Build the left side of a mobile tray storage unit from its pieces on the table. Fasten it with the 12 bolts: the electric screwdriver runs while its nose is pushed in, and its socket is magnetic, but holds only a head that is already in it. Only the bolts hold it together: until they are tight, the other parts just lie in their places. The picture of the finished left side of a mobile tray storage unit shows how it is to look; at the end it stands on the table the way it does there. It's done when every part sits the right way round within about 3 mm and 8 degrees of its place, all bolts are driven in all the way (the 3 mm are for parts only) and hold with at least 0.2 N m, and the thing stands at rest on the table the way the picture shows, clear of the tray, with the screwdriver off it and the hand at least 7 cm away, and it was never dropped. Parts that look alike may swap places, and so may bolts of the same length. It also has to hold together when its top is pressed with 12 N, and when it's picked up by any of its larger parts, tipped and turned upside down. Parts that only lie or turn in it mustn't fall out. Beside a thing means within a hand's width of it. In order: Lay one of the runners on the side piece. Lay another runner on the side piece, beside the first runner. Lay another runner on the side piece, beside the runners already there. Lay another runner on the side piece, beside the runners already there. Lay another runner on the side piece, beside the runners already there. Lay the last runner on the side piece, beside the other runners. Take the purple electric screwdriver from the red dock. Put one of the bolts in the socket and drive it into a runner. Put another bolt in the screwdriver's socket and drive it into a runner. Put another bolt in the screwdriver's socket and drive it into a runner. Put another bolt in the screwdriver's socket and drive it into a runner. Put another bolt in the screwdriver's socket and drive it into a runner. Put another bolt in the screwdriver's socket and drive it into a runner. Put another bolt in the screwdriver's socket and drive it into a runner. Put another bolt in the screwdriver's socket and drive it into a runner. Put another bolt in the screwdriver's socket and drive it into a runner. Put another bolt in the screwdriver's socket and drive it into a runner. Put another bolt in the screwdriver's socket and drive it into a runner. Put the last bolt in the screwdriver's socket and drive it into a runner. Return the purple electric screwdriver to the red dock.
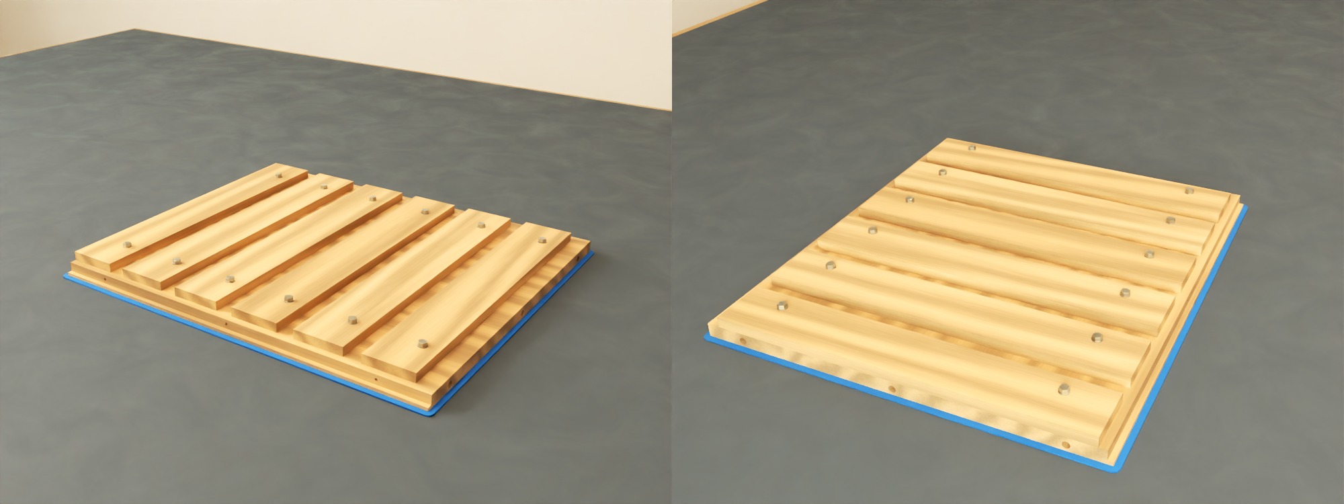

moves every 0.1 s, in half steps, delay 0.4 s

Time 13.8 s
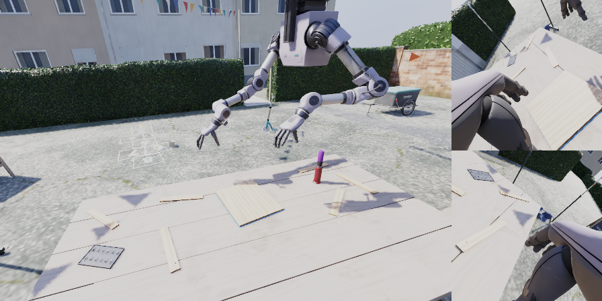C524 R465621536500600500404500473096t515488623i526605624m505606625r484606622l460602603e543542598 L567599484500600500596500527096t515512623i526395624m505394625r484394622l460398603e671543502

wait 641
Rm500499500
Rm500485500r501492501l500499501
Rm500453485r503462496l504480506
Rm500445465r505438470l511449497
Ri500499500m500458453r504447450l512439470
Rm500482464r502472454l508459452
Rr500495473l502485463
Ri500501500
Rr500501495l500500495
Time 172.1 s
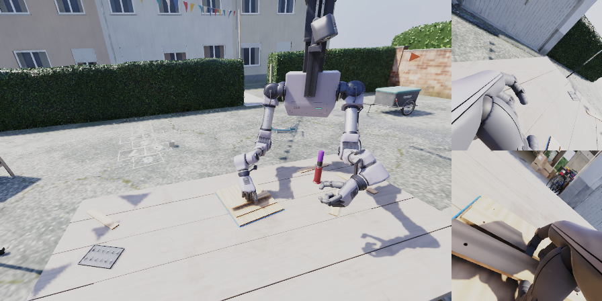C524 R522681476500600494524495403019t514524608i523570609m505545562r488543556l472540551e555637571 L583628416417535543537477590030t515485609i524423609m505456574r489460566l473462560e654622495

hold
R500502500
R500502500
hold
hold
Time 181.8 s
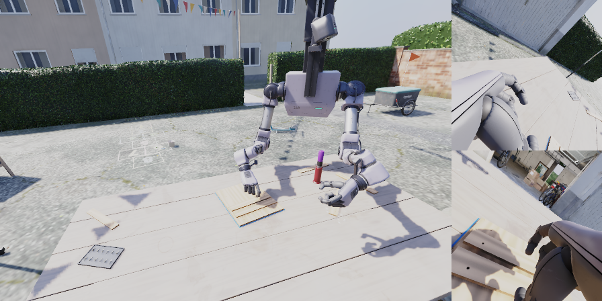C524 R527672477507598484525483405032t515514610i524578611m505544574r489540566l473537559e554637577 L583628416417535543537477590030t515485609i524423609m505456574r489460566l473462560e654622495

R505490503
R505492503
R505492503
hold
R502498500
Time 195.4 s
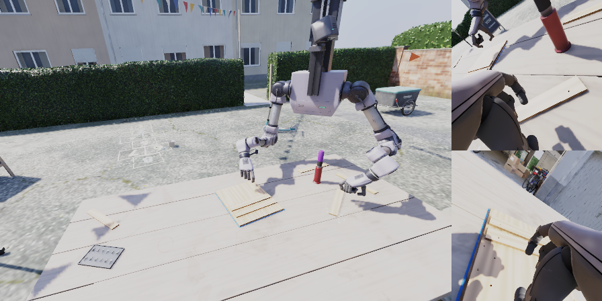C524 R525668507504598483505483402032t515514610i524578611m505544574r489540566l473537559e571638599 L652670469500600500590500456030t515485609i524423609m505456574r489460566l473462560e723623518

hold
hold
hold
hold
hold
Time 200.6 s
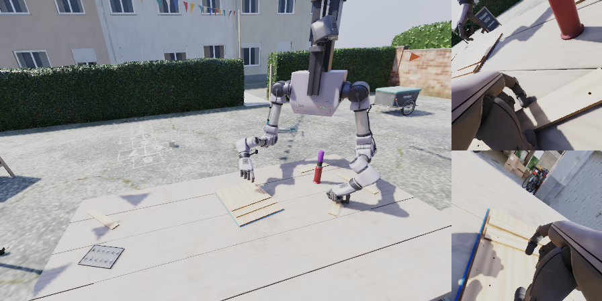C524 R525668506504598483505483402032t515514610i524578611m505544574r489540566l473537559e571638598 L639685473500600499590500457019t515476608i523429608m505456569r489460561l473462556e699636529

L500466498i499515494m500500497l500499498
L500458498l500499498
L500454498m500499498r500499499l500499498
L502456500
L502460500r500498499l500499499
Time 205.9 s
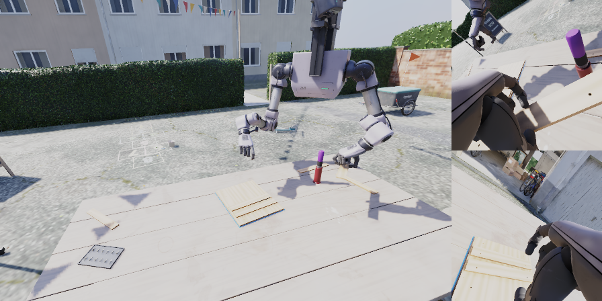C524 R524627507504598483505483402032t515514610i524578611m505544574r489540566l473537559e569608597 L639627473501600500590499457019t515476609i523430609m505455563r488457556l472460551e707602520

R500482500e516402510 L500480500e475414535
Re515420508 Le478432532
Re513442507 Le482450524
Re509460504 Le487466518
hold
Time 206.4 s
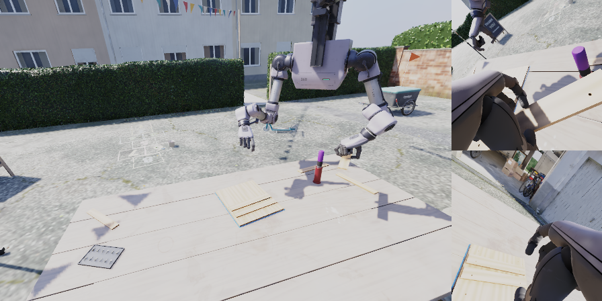C524 R524618506504598483505483402032t515514610i524578611m505544574r489540566l473537559e569595597 L639619473500600500590500457019t515476609i523430609m505455563r488457556l472460551e706589522

R500498500
hold
B500497497
B500487486
B500471469
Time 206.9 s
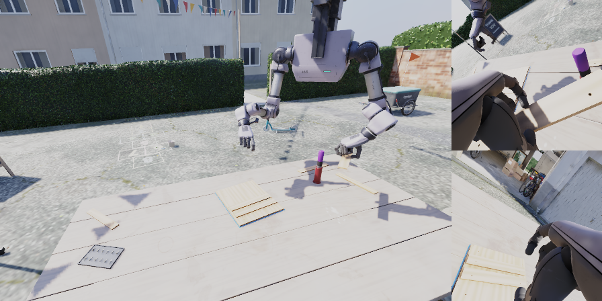C524 R524618506504598483505483402032t515514610i524578611m505544574r489540566l473537559e571588598 L639619473500600501590500457019t515476609i523430609m505455563r488457556l472460551e704583525

B500456454
B500445443
B499441438
B499442439
B500452449
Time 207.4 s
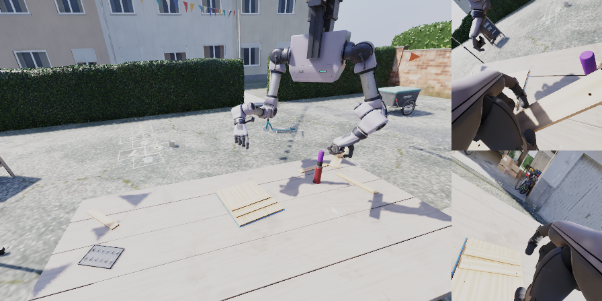C524 R507618525502598483496483402032t515514610i524578611m505544574r489540566l473537559e564588609 L618619481500600500586500448019t515476609i523430609m505455563r488457556l472460551e691583525

B500463461
B500478476
B501490488
B504488485
B508475471
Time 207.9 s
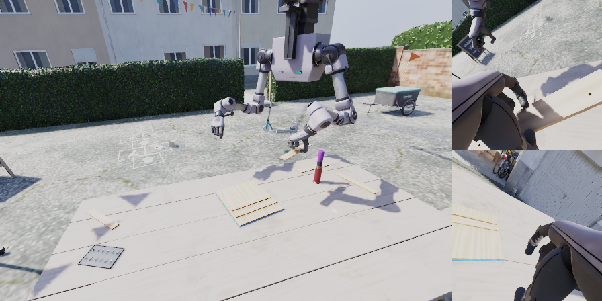C524 R478618565499598482478483404032t515514610i524578611m505544574r489540566l473537559e549588639 L579619502501600500575500433019t515476609i523430609m505455563r488457556l472460551e658584532

B512458454
B515447443
B516442437
B515445440
B513450445
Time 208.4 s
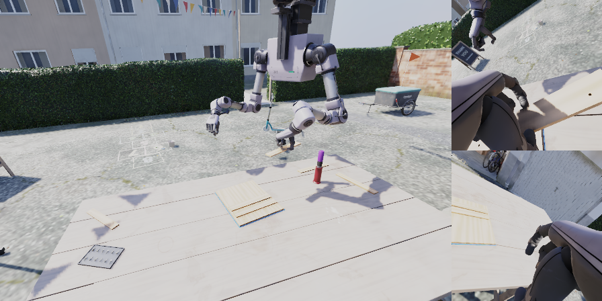C524 R468618581498598483470483406032t515514610i524578611m505544574r489540566l473537559e544588651 L563619510500600500569500428019t515476609i523430609m505455563r488457556l472460551e642583535

B511461457
B507476473
hold
hold
hold
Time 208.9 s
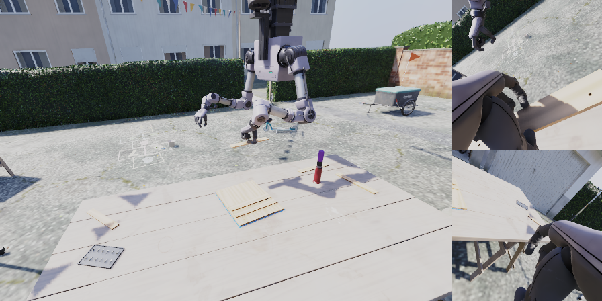C524 R442618630494598484451483415032t515514610i524578611m505544574r489540566l473537559e532588680 L520619540501600500552500415019t515476609i523430609m505455563r488457556l472460551e605584547

hold
hold
hold
Lt503485494
hold
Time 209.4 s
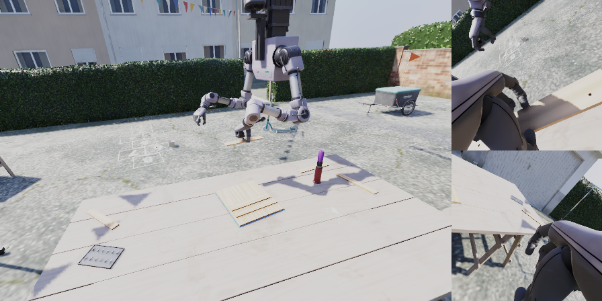C524 R442618631494598484450483415032t515514610i524578611m505544574r489540566l473537559e532588682 L519619541500600500551500414019t515476609i523430609m505455563r488457556l472460551e602583547

hold
Lt503486495i499515493
hold
R500502500 L500502500
R500510500e500510500 L500510500e500510500
R500522500e500522500 L500522500e500522500
R500534500e500536500 L500532500e500534498
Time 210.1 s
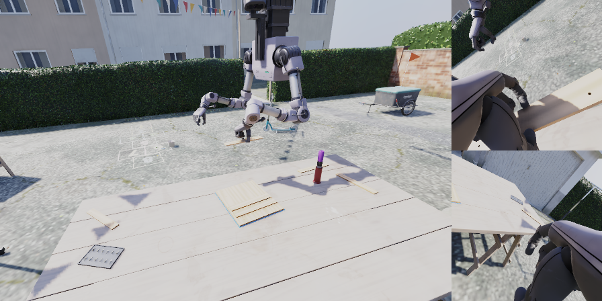C524 R442618631494598484450483415032t515514610i524578611m505544574r489540566l473537559e532588682 L519619541500600500551500414019t516476609i523430609m505455563r488457556l472460551e602583548

R500542500e500544500 L500540500e500544498
R500550500e500554500 L500550500e500554498
R500558500e500562500 L500560500e500562500
R500566500e500572500 L500568500e500570498
R500570500e498582500 L500570500e501580494
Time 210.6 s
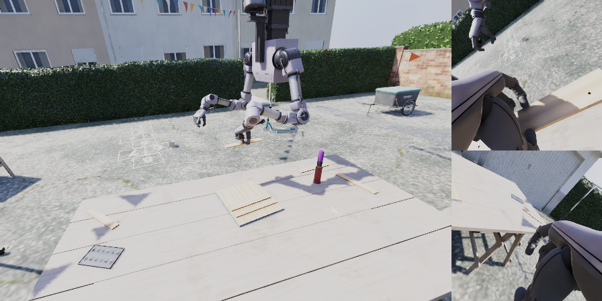C524 R442625631494598484450483415032t515514610i524578611m505544574r489540566l473537559e532594682 L519625541500600500551500414019t516476609i523430609m505455563r488457556l472460551e602590548

R500576500e498594501 L500576500e502592492
R502576500e496606501 L500576502e503602488
R500574500e496616501 L500574502t502486495e504610483
R500574500e493626502 L500572500e505618479
R500566500e491630502 L500566500e507622473
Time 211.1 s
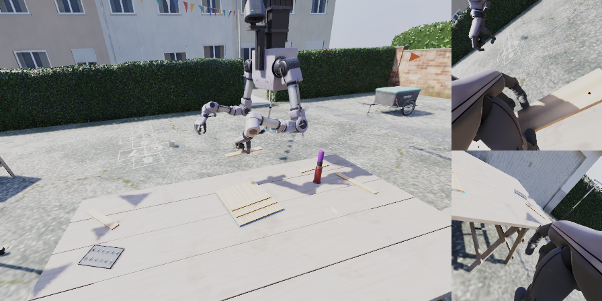C524 R442640631494598484450483415032t515514610i524578611m505544574r489540566l473537559e532607682 L519641541501600500551500414019t516476609i523430609m505455563r488457556l472460551e602603550

R500560500e491634502 L500560502e509626471
R500554500e491634502 L500552502e510624469
R500542500e491628504 L500542502e510618466
R500532500e491618504 L500532500e510608466
R500520500e489604503 L500520500e510594467
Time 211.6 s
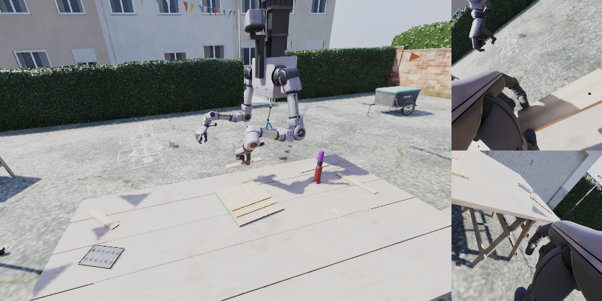C524 R442659631494598484450483415032t515514610i524578611m505544574r489540566l473537559e533619682 L519660540500600501551500414019t516476609i523430609m505455563r488457556l472460551e601616552

R500510500e489586503 L500510502e508576469
Re491566502 Le507558473
Re491546502 L500500500e505540479
hold
hold
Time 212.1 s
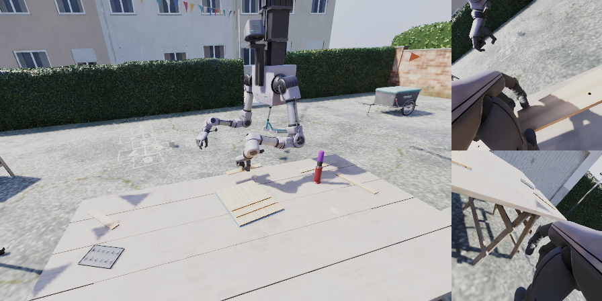C524 R443668632494598484450483415032t515514610i524578611m505544574r489540566l473537559e533632682 L519669541500600500551500414019t516476609i523430609m505455563r488457556l472460551e602628550

hold
hold
hold
hold
hold
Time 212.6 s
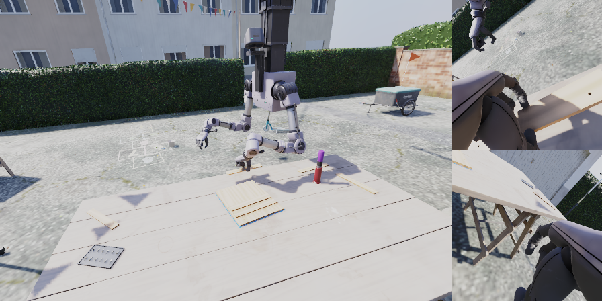C524 R442668631494598484450483415032t515514610i524578611m505544574r489540566l473537559e532638682 L519669541500600500551500414019t515476609i523430609m505455563r488457556l472460551e602633547

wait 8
L499496496499494496500
L498490491498486491500t502486495
L496484485497474485500
L493480480499464479500
L492478473496452472500
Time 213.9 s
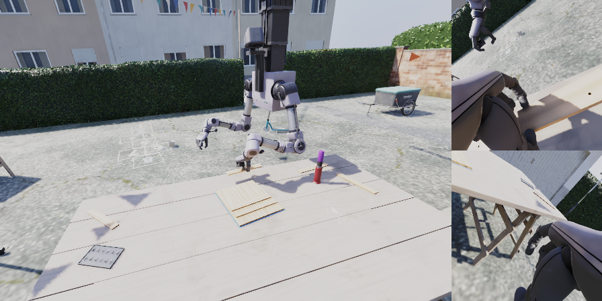C524 R442668632494598484450483415032t515514610i524578611m505544574r489540566l473537559e532638682 L519668541502600500553499415019t515476609i523430609m505455563r488457556l472460551e602633548

L491478469495446470500
L492480467495440470500
L492484467495440472500
L492488465495440472500
L490488465494440474500
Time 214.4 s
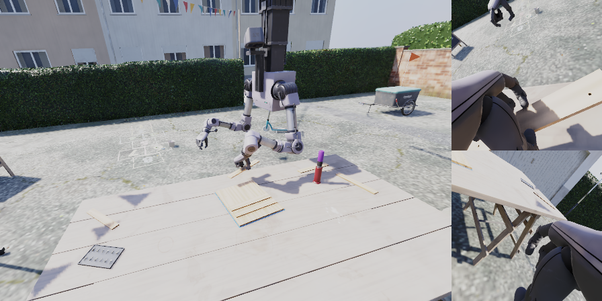C524 R442668632494598484450483415032t515514610i524578611m505544574r489540566l473537559e532638682 L518663534524597502580482443019t515476609i523430609m505455563r488457556l472460551e596634547

L491490463492438475500
L493492463491436477500
L494496466491438479500
R500500500 L496498464488438481500
L496498464488438483500
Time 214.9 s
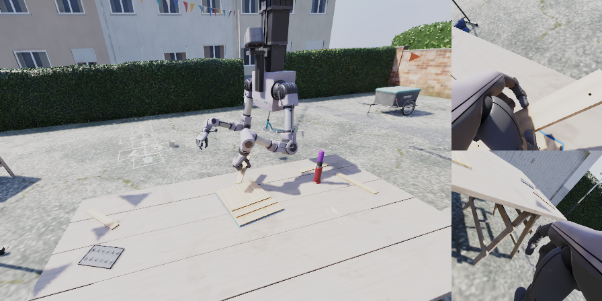C524 R442668631494598484450483415032t515514610i524578611m505544574r489540566l473537559e532638682 L517659525541590516591459494019t515476609i523430609m505455563r488457556l472460551e587634547

L496498464485436484500
L496502464485438486500
L496504464484438488500
L496504464482436487500
L498506467480438489500
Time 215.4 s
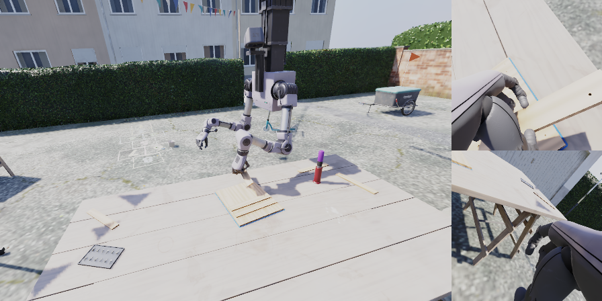C524 R442668631494598484450483415032t515514610i524578611m505544574r489540566l473537559e532638682 L515659516541586532572448547019t515476609i523430609m505455563r488457556l472460551e580634548

L498510467477438492500
L500512467477440494500
L498514465474438496500
L496516464472438497500
L496518466469440499500
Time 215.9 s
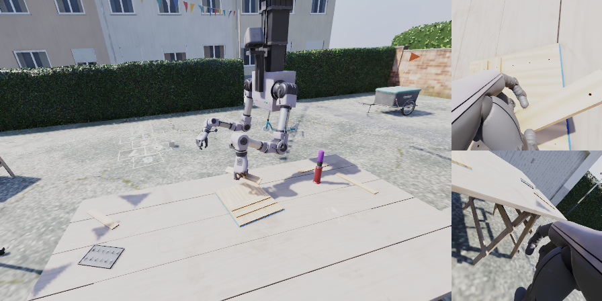C524 R442668632494598484450483415032t515514610i524578611m505544574r489540566l473537559e532638682 L514660508528588537529455584019t515476609i523430609m505455563r488457556l472460551e574634550

L499522469469442501500
L499526469467444502500
L499530469464444504500
L496532472466450504500
L495530478470460505500
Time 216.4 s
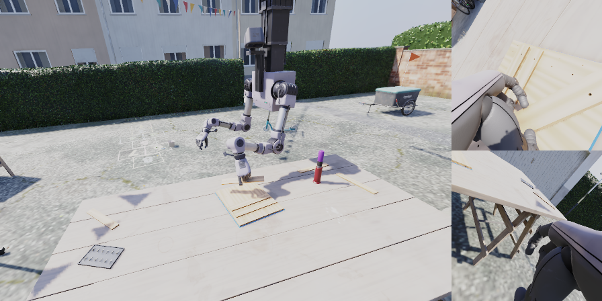C524 R442668632494598484450483415032t515514610i524578611m505544574r489540566l473537559e532638682 L513665499512596527483475595019t515476609i523430609m505455563r488457556l472460551e569634553

L497524485476472504500
L500516492485482503500
L501508496491492502500
hold
hold
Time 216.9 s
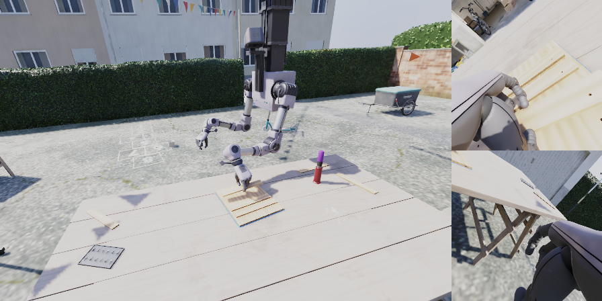C524 R442668632494598484450483415032t515514610i524578611m505544574r489540566l473537559e532638682 L512673492502600502445499584019t515476609i523430609m505455563r488457556l472460551e565633557

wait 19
L500502498t502485494i499514493
L505506495
L511512490501500502500
L513518489
L515522487501502502500
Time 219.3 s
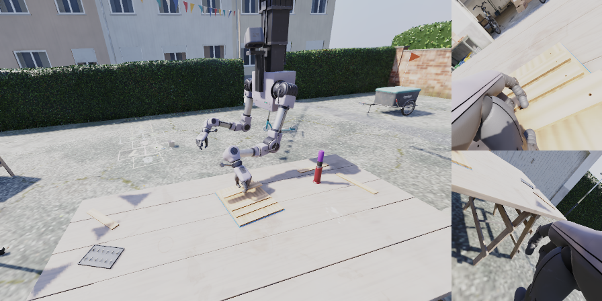C524 R442668632494598484450483415032t515514610i524578611m505544574r489540566l473537559e532638682 L512673491501600499444501583019t515476609i523430609m505455563r488457556l472460551e565634558

L513522489500502502500
L513522489500502502500
L508516494
L502510499
L500504500
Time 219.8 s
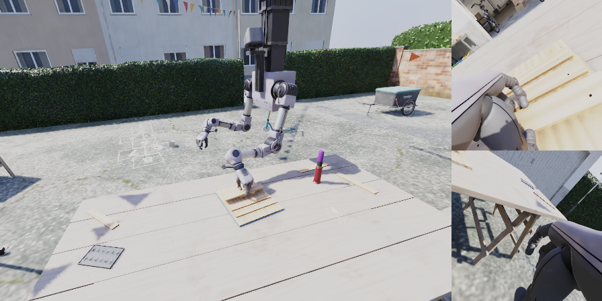C524 R442668632494598484450483415032t515514610i524578611m505544574r489540566l473537559e532638682 L514677489499600500444500583019t515476609i523430609m505455563r488457556l472460551e569634556

hold
hold
hold
hold
hold
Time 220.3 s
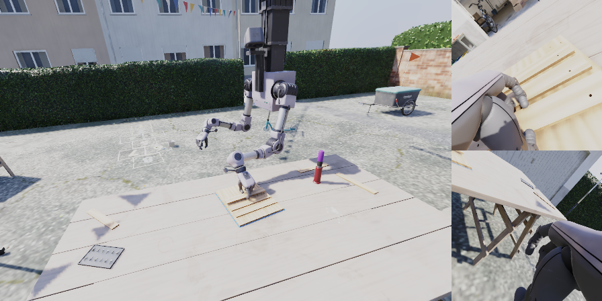C524 R442668632494598484450483415032t515514610i524578611m505544574r489540566l473537559e532638682 L516680487499600500445499583019t515476609i523430609m505455563r488457556l472460551e570634555

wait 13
L498502501500498502500
L498504501
L500504500
L500504500
L500504500
L500504500
hold
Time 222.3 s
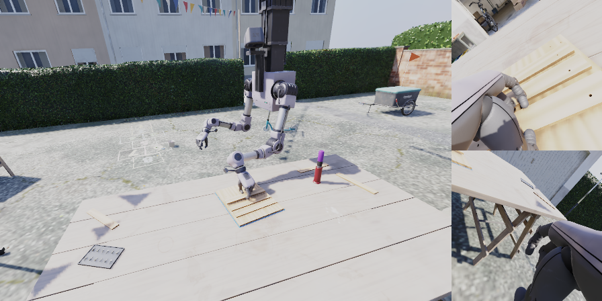C524 R442668632494598484450483415032t515514610i524578611m505544574r489540566l473537559e532638682 L516681487498600500444499583019t515476609i523430609m505455563r488457556l472460551e570634555

hold
hold
hold
hold
hold
hold
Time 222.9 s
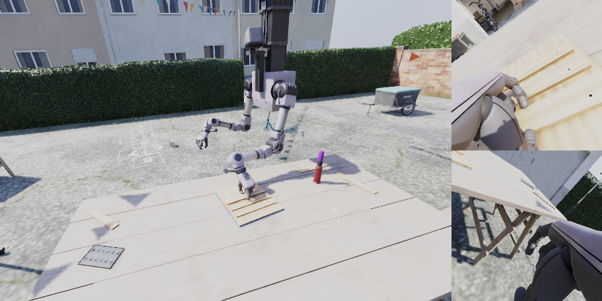C524 R442668631494598484450483415032t515514610i524578611m505544574r489540566l473537559e532638682 L516682487498600500444499583019t515476609i523430609m505455563r488457556l472460551e570634555

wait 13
L500502500t501491497i499509497
Lt500498500i500502500
Lt500501500i500499500
hold
Lt500501500i500499500
Lt500501500i500499500
Lt500503500i500497500
Lt500503500i500496500
Li500498500m500500501r500501501l500500501
Lt501501500m500501505r500502504l500501503
L500498500496500499500
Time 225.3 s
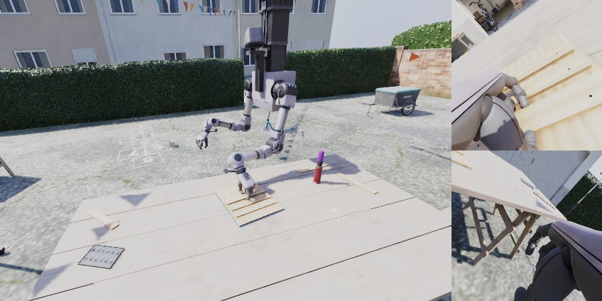C524 R442668631494598484450483415032t515514610i524578611m505544574r489540566l473537559e532638682 L516682487498600500444499583022t514478609i523428609m505455563r488457556l472460551e570634555

L500498502489500493500l500501502
L500498502482500489500m500500503r500501503l500501503
L498498501479500487500m500500504r500501504l500501504
L500498502480500489500m500500505r500501505l500501504
Lm500500504l500501503
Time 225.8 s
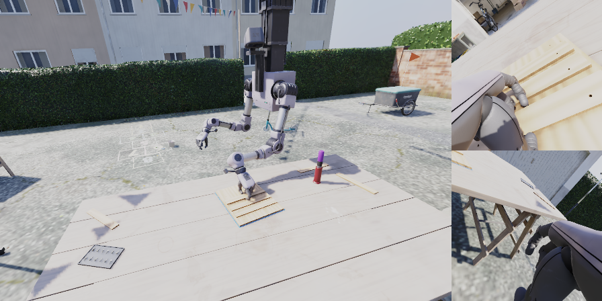C524 R442668631494598484450483415032t515514610i524578611m505544574r489540566l473537559e532638682 L516682487499600498444501583025t515481609i523426609m505456567r488458559l473461554e569635557

Lm500500503r500500503
L500500498l500500501
Lt500501499
hold
Lt500501500
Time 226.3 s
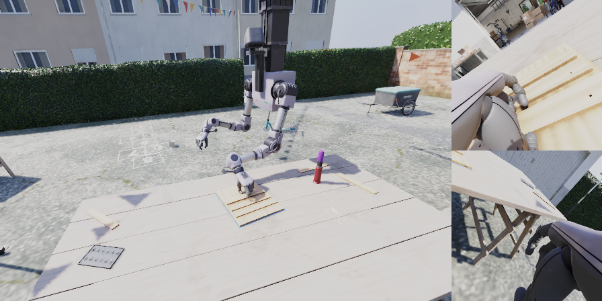C524 R442668632494598484450483415032t515514610i524578611m505544574r489540566l473537559e532638682 L516681487506599484445517582025t515481609i523426609m505456573r489460565l473463559e567635560

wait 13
L502500499500498498500
L503500497
hold
L502500499
L502500499
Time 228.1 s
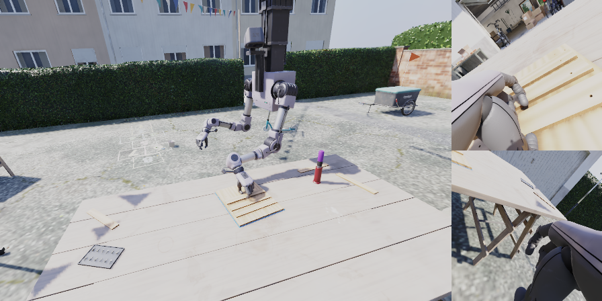C524 R442668632494598484450483415032t515514610i524578611m505544574r489540566l473537559e532638682 L516681487507598484444517581026t515482609i523426609m505456574r489460566l473462559e567635560

hold
L500500498
L500500498
L500498498
L500498498
